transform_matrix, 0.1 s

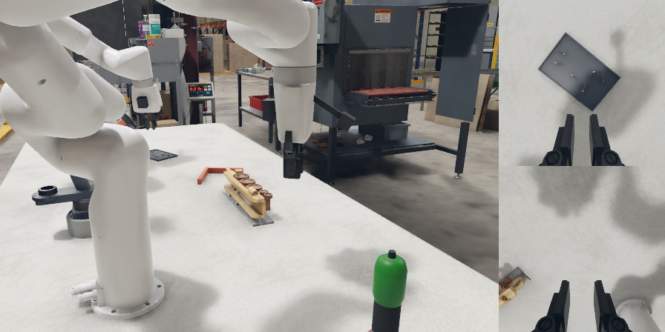R 379 -340 979, 1 0 -100, -60 -80 0, 26. L 238 578 907, 11 22 -97, 90 -43 1, 16. Camera 37 -1019 1201, 34 90 -29, 94 -35 -1
right matrix: 0.803 -0.595 0.006 0.379 -0.595 -0.803 -0.001 -0.340 0.005 -0.003 -1.000 0.979; gripper: 0.026
left matrix: 0.410 0.905 0.115 0.238 0.878 -0.426 0.220 0.578 0.248 0.010 -0.969 0.907; gripper: 0.016

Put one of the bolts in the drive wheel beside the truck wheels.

right matrix: 0.803 -0.595 0.006 0.379 -0.595 -0.803 -0.001 -0.340 0.005 -0.002 -1.000 0.979
left matrix: 0.258 0.962 0.093 0.238 0.946 -0.271 0.180 0.592 0.198 0.042 -0.979 0.891
